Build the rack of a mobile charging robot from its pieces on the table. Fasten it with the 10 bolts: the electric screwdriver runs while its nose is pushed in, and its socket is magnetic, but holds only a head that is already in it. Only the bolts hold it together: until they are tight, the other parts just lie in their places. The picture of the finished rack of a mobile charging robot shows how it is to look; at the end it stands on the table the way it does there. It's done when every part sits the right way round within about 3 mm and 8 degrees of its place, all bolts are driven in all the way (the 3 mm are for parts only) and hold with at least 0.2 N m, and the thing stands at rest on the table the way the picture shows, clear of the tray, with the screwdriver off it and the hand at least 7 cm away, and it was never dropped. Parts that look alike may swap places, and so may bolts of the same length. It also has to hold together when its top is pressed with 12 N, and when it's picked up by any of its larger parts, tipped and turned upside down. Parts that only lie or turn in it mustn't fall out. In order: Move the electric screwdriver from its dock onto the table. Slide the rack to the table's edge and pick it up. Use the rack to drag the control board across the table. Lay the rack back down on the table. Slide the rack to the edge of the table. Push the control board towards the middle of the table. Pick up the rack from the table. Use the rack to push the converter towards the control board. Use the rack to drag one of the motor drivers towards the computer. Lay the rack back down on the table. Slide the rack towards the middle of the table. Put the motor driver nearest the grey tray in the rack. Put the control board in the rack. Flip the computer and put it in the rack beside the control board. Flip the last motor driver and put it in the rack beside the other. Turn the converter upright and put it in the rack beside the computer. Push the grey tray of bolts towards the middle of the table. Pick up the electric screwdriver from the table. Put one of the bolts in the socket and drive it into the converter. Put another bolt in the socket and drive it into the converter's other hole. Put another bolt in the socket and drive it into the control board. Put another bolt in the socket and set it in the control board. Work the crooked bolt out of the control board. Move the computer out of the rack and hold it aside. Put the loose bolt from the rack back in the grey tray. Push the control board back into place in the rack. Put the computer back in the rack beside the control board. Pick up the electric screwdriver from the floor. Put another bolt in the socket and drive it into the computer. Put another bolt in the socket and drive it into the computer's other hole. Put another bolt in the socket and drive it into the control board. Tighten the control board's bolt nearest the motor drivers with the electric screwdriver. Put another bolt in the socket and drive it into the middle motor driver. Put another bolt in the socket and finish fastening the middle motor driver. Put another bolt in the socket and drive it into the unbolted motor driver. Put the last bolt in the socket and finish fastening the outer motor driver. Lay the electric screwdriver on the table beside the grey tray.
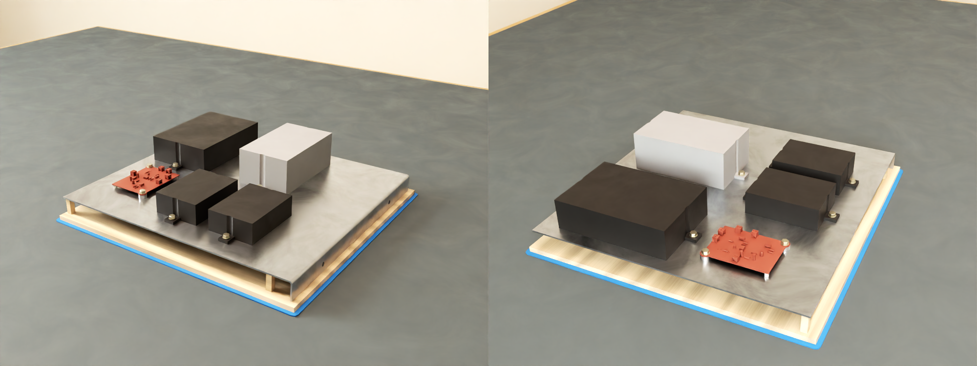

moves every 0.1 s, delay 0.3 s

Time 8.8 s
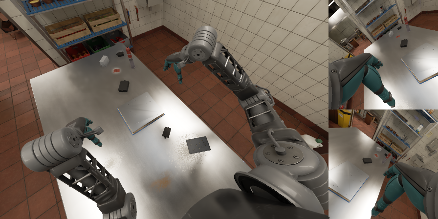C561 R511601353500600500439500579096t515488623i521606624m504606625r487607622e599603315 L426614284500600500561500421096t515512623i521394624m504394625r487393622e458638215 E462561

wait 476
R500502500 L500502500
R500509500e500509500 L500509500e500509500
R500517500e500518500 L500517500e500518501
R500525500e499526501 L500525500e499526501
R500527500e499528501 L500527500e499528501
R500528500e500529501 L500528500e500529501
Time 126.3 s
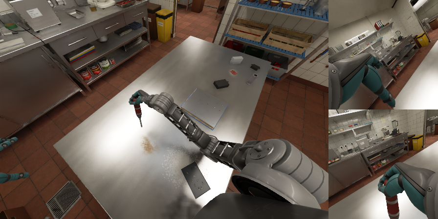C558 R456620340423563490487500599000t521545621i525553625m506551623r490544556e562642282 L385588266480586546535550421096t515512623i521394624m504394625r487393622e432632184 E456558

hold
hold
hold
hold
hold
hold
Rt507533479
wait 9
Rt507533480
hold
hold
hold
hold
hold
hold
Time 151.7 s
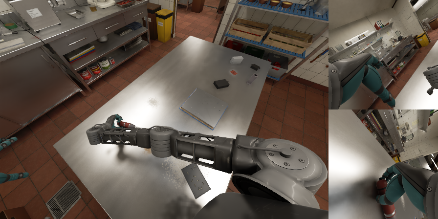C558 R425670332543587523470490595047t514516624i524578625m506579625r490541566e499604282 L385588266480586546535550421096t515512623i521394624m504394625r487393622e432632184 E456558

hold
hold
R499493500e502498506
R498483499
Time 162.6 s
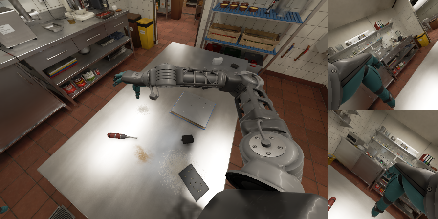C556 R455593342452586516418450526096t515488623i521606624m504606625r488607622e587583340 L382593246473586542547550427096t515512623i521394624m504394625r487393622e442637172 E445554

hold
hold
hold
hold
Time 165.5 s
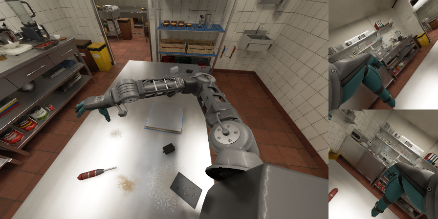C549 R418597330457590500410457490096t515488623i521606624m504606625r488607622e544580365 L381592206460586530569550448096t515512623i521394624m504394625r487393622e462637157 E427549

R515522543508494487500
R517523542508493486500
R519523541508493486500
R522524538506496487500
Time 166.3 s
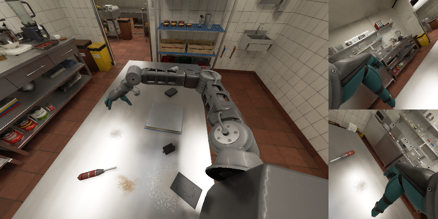C549 R433616365491599513405495470096t515488623i521606624m504606625r488607622e549577365 L381592206460586530569550448096t515512623i521394624m504394625r487393622e462637157 E427549

R537526525496516492500
R540526520496515492500
R541525516496515493500
R542526515496515492500
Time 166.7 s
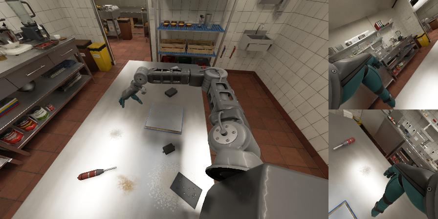C549 R447627377506599510401507486096t515488623i521606624m504606625r488607622e555573365 L381592206460586530569550448096t515512623i521394624m504394625r487393622e462637157 E427549

R541527515496515492500e517488495
R534529513497513493500
R526532510498510495500
R516535506499506497500
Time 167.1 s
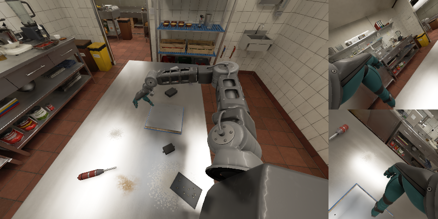C549 R464637383518598502402518506096t515488623i521606624m504606625r488607622e564565363 L381593206460586530569550448096t515512623i521394624m504394625r487393622e462637157 E427549

R508536503
R502531500
R501525500
R500513500500500500500
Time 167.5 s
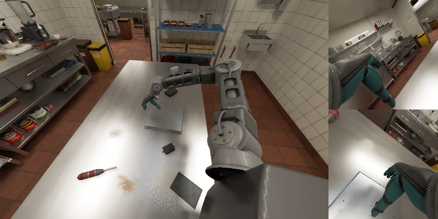C549 R474650387524597496405524518096t515488623i521606624m504606625r488607622e567563362 L381592206460586530569550448096t515512623i521394624m504394625r487393622e461636157 E427549

R500505500
hold
hold
hold
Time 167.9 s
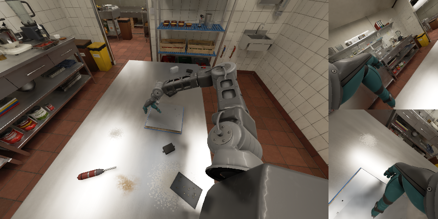C549 R475659387524597496405524518096t515488623i521606624m504606625r488607622e564567363 L381592206460586530569550448096t515512623i521394624m504394625r487393622e461636157 E427549

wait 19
R500501500
R500508500
R500518500
R500525500500499500500
R501526500
R507519499500500500500
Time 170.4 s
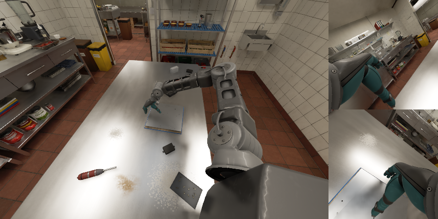C549 R475660387524597496405524518096t515488623i521606624m504606625r488607622e564567363 L381592206460586530569550448096t515512623i521394624m504394625r487393622e461636157 E427549

R514510497
R517503496
R518500496
R521501494i500496502r500498500
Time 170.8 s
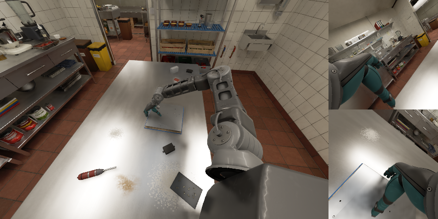C549 R476669387524597496405524517096t515488623i521606624m504606625r488607622e562571364 L381592206460586530569550448096t515512623i521394624m504394625r487393622e461636157 E427549

R525501493i501493503m500493501r500495501
R529501492i501488505m500488502r501491503
R531502491i501484506m501485503r501488504
R530502491i502483507m501484503r502487504
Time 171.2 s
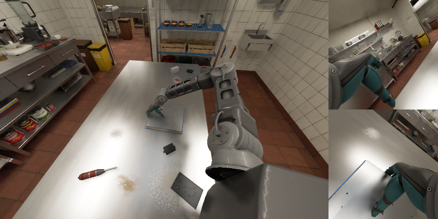C549 R481670385522597496404523518096t515488623i520615620m504615623r487614619e565567363 L380591206460586530569551448096t515512623i521394624m504394625r487393622e462636157 E427549

R529502490i502482507m502482503r502486504
R529502489i502481507m502482503r502486504
R530503489i502481507m502481503r502485504
R531503488i502481506m502482502r503485503
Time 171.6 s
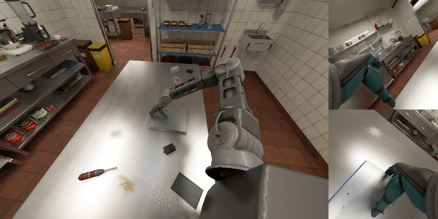C549 R488669384523597496404523518096t515488623i520613621m503614623r486613620e569561361 L381591206460586530569551448096t515512623i521394624m504394625r487393622e462636157 E427549

R532503488i502481506m502482502
R532504487m502483501r503487502e511488494
R532504488i503484505m502484501
R532504487
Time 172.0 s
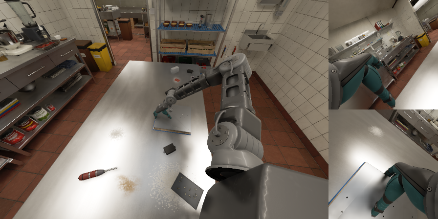C549 R495669382522597496404522519096t515488623i520608623m503609625r487608621e572556359 L381591206460586531569551448096t515512623i521394624m504394625r487393622e462637157 E427549

R532504488m502485501
R532503487
R533503487
R533504488499498497500r501490503
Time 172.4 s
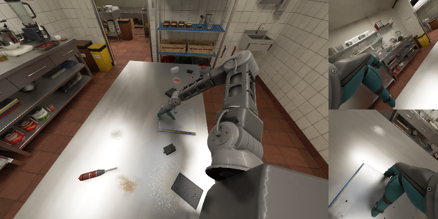C549 R502670380522598497404522519096t515488623i521605625m504606625r488606621e575553357 L381592206460586531569551448096t515512623i521394624m504394625r487393622e463637157 E427549

R532504488499497497500i502488503
R532504488499497497500
R534504488499497497500m501486501
R535504488498497497500i502489503m501487501r501490502
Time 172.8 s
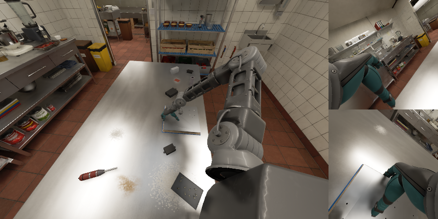C549 R509670377522598497404522518096t515488623i521604625m504606625r488606621e578549355 L381592206460586531569551448096t515512623i521394624m504394625r487393622e463637157 E427549

R535504488498497497500
R534504489498496497500
R535504489499496497500i502490503
R534504489499496497500
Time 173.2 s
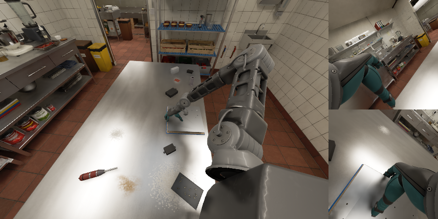C549 R516670376521598498403522515096t515488623i521604625m504606625r488606622e581547353 L381592206460586531569551448096t515512623i521394624m504394625r487393622e463637157 E427549

R534504490499497497500i502491502r500491502
R534504491498497497500
R535503492498497497500i501491502m500487501
R536503493499497496500
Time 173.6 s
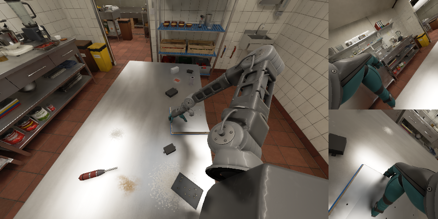C549 R524670373521598499403521510096t515488623i522604625m505606625r488607622e587546349 L381592206460586530569551448096t515512623i521394624m504394625r487393622e463637157 E427549

R536503494499497496500i501492502
R535503495499497497500r499489502
R536503496499498497500i500493502m499487501
R535503495500498496500
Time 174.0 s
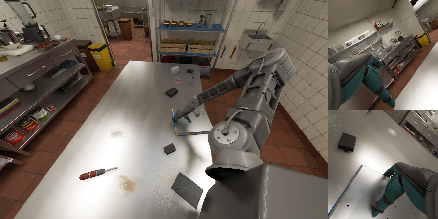C549 R531670371521598500402521505096t515488623i522604625m505606625r489607621e594547345 L381592206460586530569551448096t515512623i521394624m504394625r487393622e463637157 E427549

R533503495500498496500i500494501m499488501r499489502
R527503496i501495501
R522503497499500497500i501495501
Ri502496501
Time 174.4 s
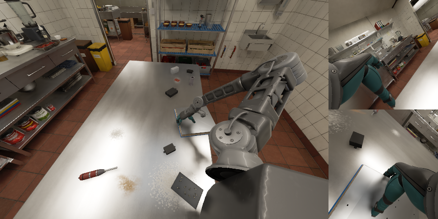C549 R539670369522598501402522501096t515488623i521604625m504606625r488607621e600548339 L381592206460586530569550448096t515512623i521394624m504394625r487393622e463637157 E427549

Ri502497501
Rr500489503
Ri502498500
Ri502498500
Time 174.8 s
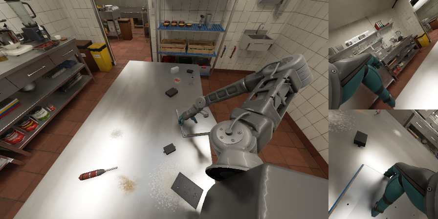C549 R542670369522598501402522499096t515488623i521605624m503606625r487607621e602549337 L381592206460586530569551448096t515512623i521394624m504394625r487393622e463637157 E427549

Rm501487501r501488503
Ri502499500
hold
Ri502500500
hold
Rm501486502r501487503
Ri502500499
Rr501486503
Ri501501499
Ri501501499m501485502
Rr500485503
hold
Ri501502499m500484502
hold
Rr501484504
hold
Ri501503498
Rm501484502
R511503501i500503498m501483502
R505504507499501496500r501483503
R501501511499500495500i500503498
R500494513499501495500i500502499
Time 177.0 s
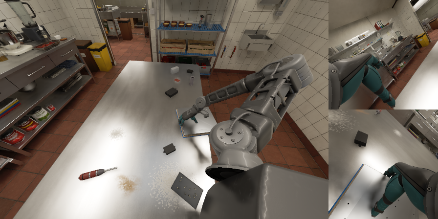C549 R542670369522598501402522499096t515488623i522607624m504608625r487608621e602549337 L381592206460586530569551448096t515512623i521394624m504394625r487393622e463637157 E427549

R502482512i499500500m499489501
R504469510500502497500m498491500r498491501
R503461505i500501500m498494500r498498500
R495460500m499508499r499511498
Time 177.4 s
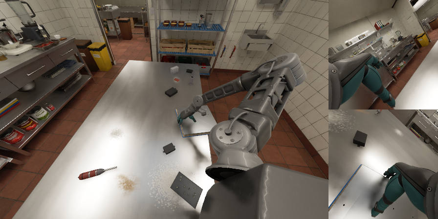C549 R539669371525597500403525497096t515488623i522606624m506601626r490601623e599549340 L381592206460586530569550448096t515512623i521394624m504394625r487393622e462637157 E427549

R483462497501499501500m500512499r500513498
R470466497503495503500m500511499r500510498
R460471496504492504500
R453476494504490504500
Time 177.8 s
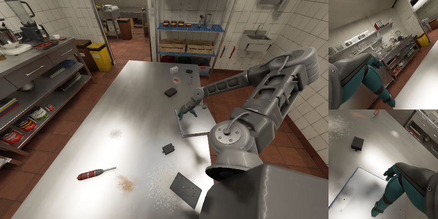C549 R539655373527596500404527499096t515488623i521605624m504595627r487597624e601542335 L381593206460586530569550448096t515512623i521394624m504394625r487393622e462637157 E427549

R449480494504490505500
R448481494505491505500e483501517
R449481495505491505500
R449481494505490505500
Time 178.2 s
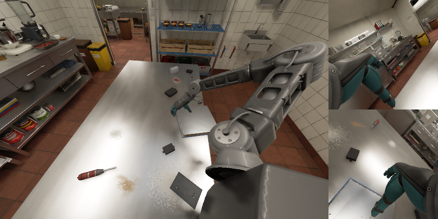C549 R524643372522597507403523490096t515488623i521606624m504606626r487606622e599539335 L381593206460586530569550448096t515512623i521394624m504394625r487393622e462637157 E427549

R449480494504490505500
R449480495504491505500
R450481495505491505500
R450480493505491505500
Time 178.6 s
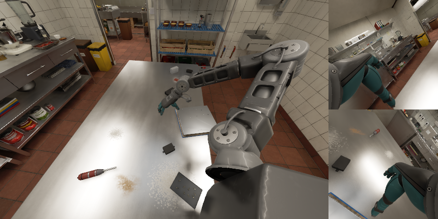C549 R503635370514598516404517479096t515488623i521606624m504606626r487606622e592540342 L381592206460586530569550448096t515512623i521394624m504394625r487393622e462637157 E427549

R451480489505490505500
R451480486505490505500
R453479483504491506500
R455478480503493506500
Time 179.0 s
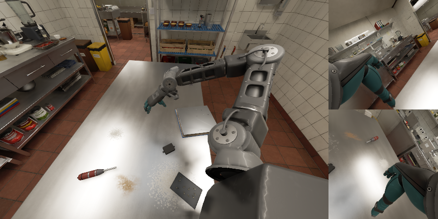C549 R482626368505597524407513467096t515488623i521606624m504606626r487606622e584546351 L381592206460586530569550448096t515512623i521394624m504394625r487393622e462637157 E427549

R457478478499497508500
R459479477494503510500
R461479475490507512500
R462478471488509513500
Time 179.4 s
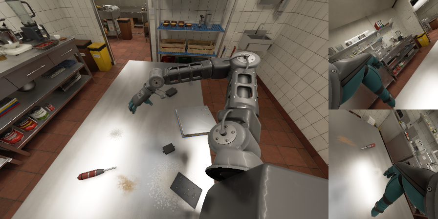C549 R462618361495595529411508456096t515488623i521606624m504606626r487606622e573555359 L381592206460586530569550448096t515512623i521394624m504394625r487393622e462637157 E427549

R464478467487509513500
R466479464487509513500
R468479463488509513500
R469479462488509513500
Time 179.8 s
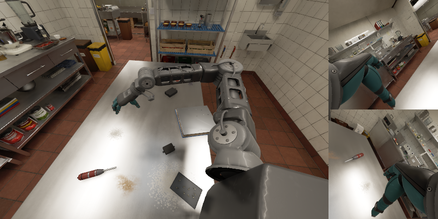C549 R445609350481596519408489463096t515488623i521606624m504606626r487606622e564564363 L381592206460586530569550448096t515512623i521394624m504394625r487393622e462637157 E427549

R470480462488509512500
R472481464489509511500
R476485470491507510500
R483489478494505507500
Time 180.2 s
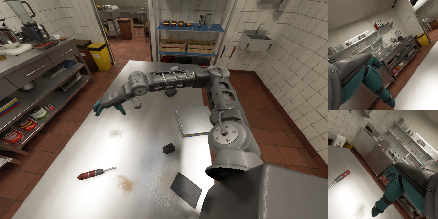C549 R430600335466594506408467479096t515488623i521606624m504606626r487606622e555572365 L381592206460586530569550448096t515512623i521394624m504394625r487393622e462637157 E427549

R491494487496503504500
hold
hold
hold
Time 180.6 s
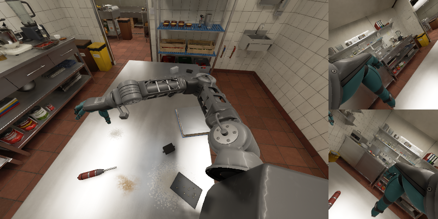C549 R420593322454589498412454493096t515488623i521606624m504606626r487606622e544581365 L381592206460586530569550448096t515512623i521394624m504394625r487393622e462637157 E427549

R500500500
hold
hold
hold
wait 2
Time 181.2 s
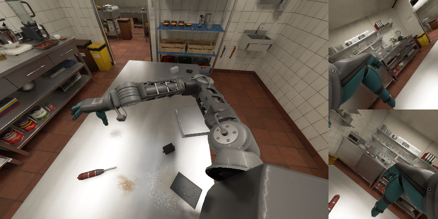C549 R419592321452588497412452495096t515488623i521606624m504606626r487606622e542582365 L381592206460586530569550448096t515512623i521394624m504394625r487393622e462637157 E427549

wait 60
B497500496
B493499489
B488498480
B482497473
B477496465
B472494458
B467492451
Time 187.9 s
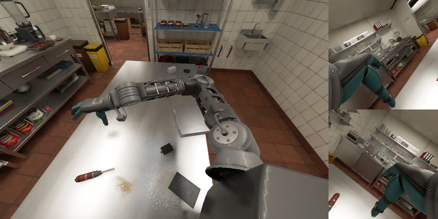C549 R425591321452588497412452495096t515488623i521606624m504606626r487606622e548581366 L387591206460586530569550448096t515512623i521394624m504394625r487393622e468635158 E427549

B461489445
B457486439
B452483433
B449479428
